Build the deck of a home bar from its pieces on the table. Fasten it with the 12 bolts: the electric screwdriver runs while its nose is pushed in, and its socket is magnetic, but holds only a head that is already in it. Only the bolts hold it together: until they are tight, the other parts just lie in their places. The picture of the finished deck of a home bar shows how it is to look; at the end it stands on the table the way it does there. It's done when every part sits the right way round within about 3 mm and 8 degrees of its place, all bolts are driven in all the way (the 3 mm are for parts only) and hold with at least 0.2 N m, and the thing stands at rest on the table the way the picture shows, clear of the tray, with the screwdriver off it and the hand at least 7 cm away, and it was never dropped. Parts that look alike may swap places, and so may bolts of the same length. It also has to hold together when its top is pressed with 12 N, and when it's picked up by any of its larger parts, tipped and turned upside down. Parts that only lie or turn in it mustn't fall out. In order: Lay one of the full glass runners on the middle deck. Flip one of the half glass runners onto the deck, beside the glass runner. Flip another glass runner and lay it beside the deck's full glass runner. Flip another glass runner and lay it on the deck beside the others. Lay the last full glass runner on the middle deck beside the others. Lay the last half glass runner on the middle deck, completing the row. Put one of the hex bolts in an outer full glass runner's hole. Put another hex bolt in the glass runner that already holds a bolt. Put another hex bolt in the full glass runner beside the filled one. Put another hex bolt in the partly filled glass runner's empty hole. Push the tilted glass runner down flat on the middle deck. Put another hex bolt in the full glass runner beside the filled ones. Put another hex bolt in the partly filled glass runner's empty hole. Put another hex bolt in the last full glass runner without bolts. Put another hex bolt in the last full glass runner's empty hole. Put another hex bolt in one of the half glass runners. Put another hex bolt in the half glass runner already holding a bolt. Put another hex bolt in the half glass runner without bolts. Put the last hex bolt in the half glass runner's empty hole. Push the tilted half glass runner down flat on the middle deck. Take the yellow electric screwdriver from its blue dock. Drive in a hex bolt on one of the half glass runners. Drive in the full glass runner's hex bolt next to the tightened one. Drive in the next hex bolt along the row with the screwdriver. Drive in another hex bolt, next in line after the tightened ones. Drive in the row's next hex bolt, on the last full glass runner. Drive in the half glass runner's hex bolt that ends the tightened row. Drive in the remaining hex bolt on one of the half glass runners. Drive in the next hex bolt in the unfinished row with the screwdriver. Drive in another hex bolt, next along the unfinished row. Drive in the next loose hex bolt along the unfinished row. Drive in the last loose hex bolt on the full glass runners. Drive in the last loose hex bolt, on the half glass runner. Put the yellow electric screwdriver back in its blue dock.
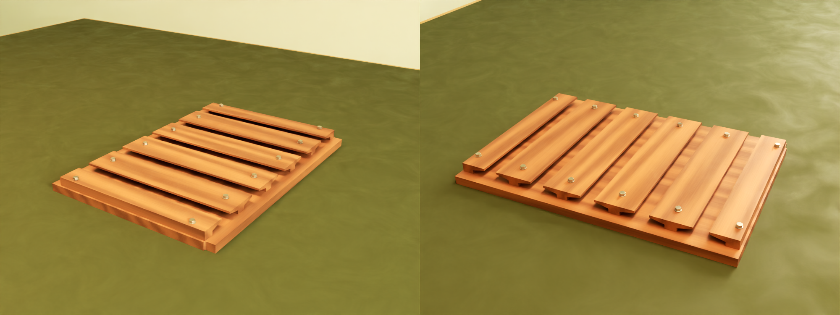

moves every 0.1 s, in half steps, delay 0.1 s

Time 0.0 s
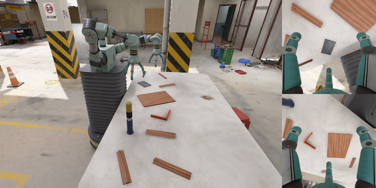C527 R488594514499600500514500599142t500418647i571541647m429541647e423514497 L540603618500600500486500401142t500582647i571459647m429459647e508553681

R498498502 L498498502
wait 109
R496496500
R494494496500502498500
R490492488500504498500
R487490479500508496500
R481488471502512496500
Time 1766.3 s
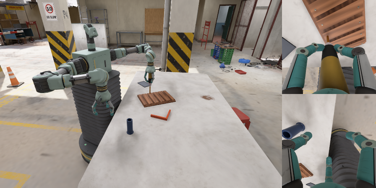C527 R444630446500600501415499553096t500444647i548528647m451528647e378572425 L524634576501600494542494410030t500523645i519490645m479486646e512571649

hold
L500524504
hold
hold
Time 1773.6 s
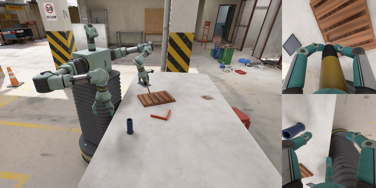C527 R445630446500600501415499553096t500444647i548528647m451528647e377572425 L513636566531592524543509410030t500523645i519490645m480486646e518561615

L494484496500500498500
L498476504494500504500
L500470510488500510500
L499464516483500515500
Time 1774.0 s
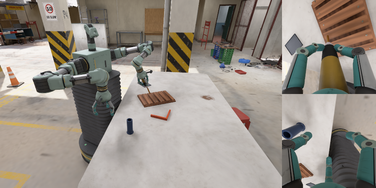C527 R445630446500600501415499553096t500444647i548528647m451528647e377572425 L512635564534591526543510410030t500523645i519490645m480486646e518560611

L495464520479500521500
L489466524473502527500
L483470527469502531500
L479478529467500531500
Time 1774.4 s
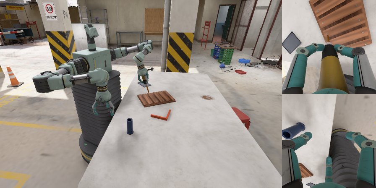C527 R445630446500600501415499553096t500444647i548528647m451528647e377572425 L511630567523596515542504409030t500523645i519490645m480486646e517561627

L477482531469500531500i463519470
L481488527473500527500m538525468
L485490523479500521500i463519471
L489492516485500513500
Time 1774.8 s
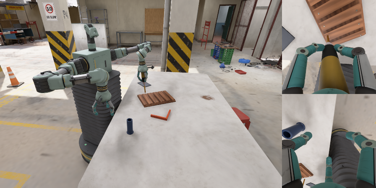C527 R445630446500600501415499553096t500444647i548528647m451528647e377572425 L508628570509600501542497409030t500523645i519490645m479486646e515565639

L494494510492500508500
hold
hold
hold
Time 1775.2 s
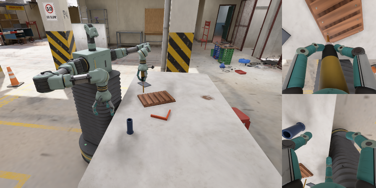C527 R445630446500600501415499553096t500444647i548528647m451528647e377572425 L507627572503600494542494409030t500523645i519490645m479486646e513568645

hold
hold
Lm538526468
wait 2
L502498504498500500500
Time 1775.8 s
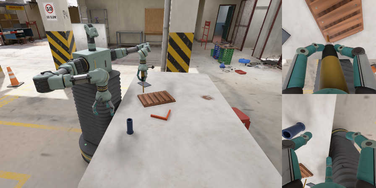C527 R445630446500600501415499553096t500444647i548528647m451528647e377572425 L507627572503600494542494409030t500523645i519490645m479487646e513568645

L512502510494500502500
L519508517488500504500
L517510521486500501500
L509510520486500501500
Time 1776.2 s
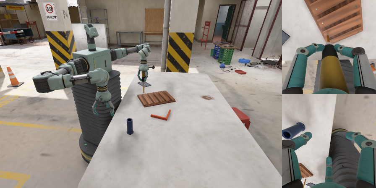C527 R445630446500600501415499553096t500444647i548528647m451528647e377572425 L509628573502600491542491410030t500523645i519490645m479487646e512569648

L503506514
L500504508
hold
hold
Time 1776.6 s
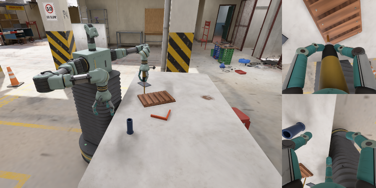C527 R445630446500600501415499553096t500444647i548528647m451528647e377572425 L510630575501599486542487410030t500523645i519490645m479487646e510572653

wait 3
Li463519471
hold
hold
L498498500
L498500500
L498502500
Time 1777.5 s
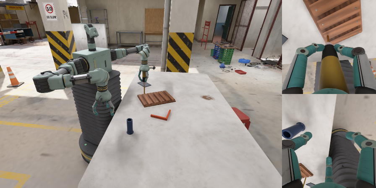C527 R445630446500600501415499553096t500444647i548528647m451528647e377572425 L510631575501599486542487410030t500523645i519490645m479487646e510572653

hold
L498500498
hold
L498500496
L498500496
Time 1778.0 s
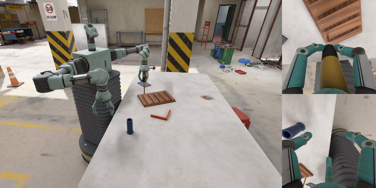C527 R445630446500600501415499553096t500444647i548528647m451528647e377572425 L510631574502599486542487410030t500523645i519490645m479487646e510572653

L498500494
hold
L498496496
L498496496
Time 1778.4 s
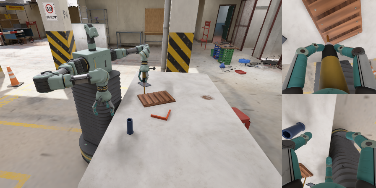C527 R445630446499600501415499553096t500444647i548528647m451528647e377572425 L510631574501599487542487410030t500523645i519490645m479486646e510573652

L498498494500500500500
L498500494504500500500
L498500492506500500500
L498502492506500500500
